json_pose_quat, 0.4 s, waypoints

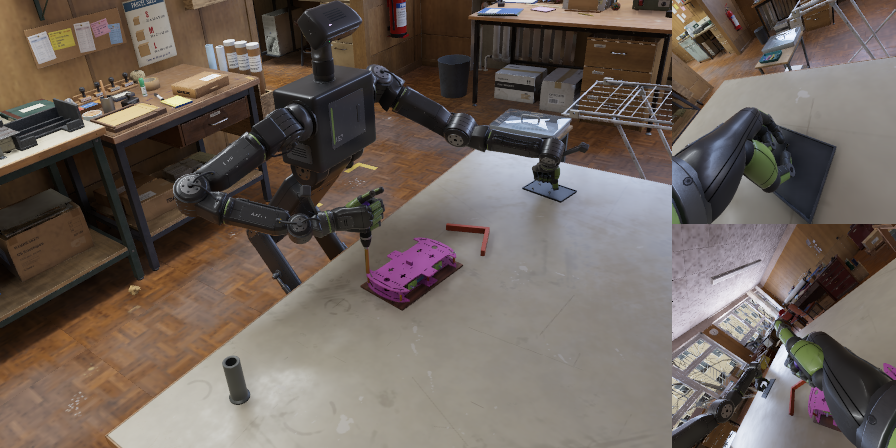R 357 -207 1013, -1 100 2, 100 1 6, 0, tips 67 94 80, 22 45 76, 5 43 75, -11 40 74, -28 43 74. L 559 500 770, 15 13 -98, 63 -77 -1, 4, tips 17 -33 107, 18 -61 108, 6 -44 74, -10 -40 66, -22 -39 59. Base. Camera 1193 -1265 1759, -59 62 -52, 76 64 -9
{"right": {"position": [0.357, -0.207, 1.013], "rotation": [0.491, -0.477, -0.511, -0.519], "gripper": 0.000, "thumb": [0.067, 0.094, 0.080], "index": [0.022, 0.045, 0.076], "middle": [0.005, 0.043, 0.075], "ring": [-0.011, 0.040, 0.074], "little": [-0.028, 0.043, 0.074]}, "left": {"position": [0.559, 0.500, 0.770], "rotation": [0.037, -0.937, -0.335, -0.095], "gripper": 0.004, "thumb": [0.017, -0.033, 0.107], "index": [0.018, -0.061, 0.108], "middle": [0.006, -0.044, 0.074], "ring": [-0.010, -0.040, 0.066], "little": [-0.022, -0.039, 0.059]}, "base": [0.000, 0.000, 0.000]}

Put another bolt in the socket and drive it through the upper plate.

{"right": {"position": [0.358, -0.209, 1.009], "rotation": [0.498, -0.473, -0.502, -0.525], "gripper": 0.001, "thumb": [0.065, 0.096, 0.079], "index": [0.022, 0.045, 0.072], "middle": [0.005, 0.044, 0.070], "ring": [-0.011, 0.041, 0.070], "little": [-0.029, 0.043, 0.073]}, "left": {"position": [0.555, 0.503, 0.760], "rotation": [0.037, -0.937, -0.333, -0.097], "gripper": 0.005, "index": [0.018, -0.060, 0.108], "little": [-0.021, -0.040, 0.059]}, "base": [0.000, 0.001, 0.000]}
